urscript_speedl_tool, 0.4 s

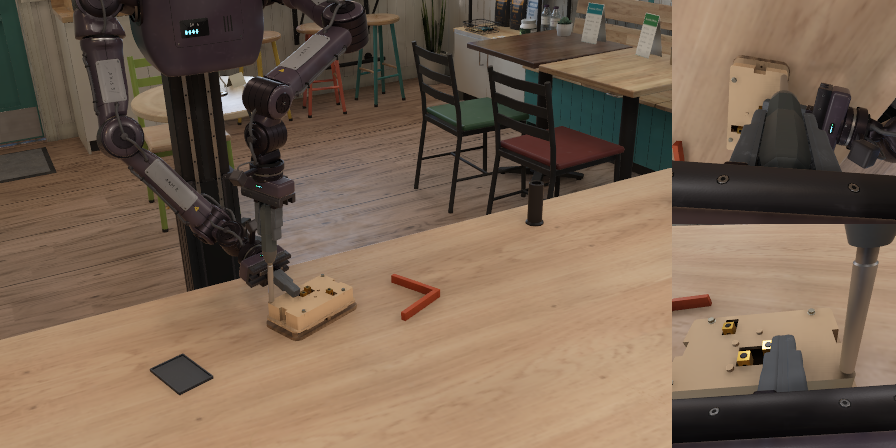R -139 835 1520, 67 32 -67, -71 0 -71, 0. L -176 681 1497, -6 100 -1, -76 -4 65, 31. Base. Camera 1662, -2 41 91, 100 5 0

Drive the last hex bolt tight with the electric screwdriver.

speedl(in_tool([0.002, 0.001, -0.002, 0.00, 0.00, 0.00]), a=5) # right
rq_move(254) # right
speedl(in_tool([0.005, 0.005, 0.002, 0.02, -0.02, 0.01]), a=5) # left
rq_move(254) # left
set_base([0.000, 0.000, 0.000])
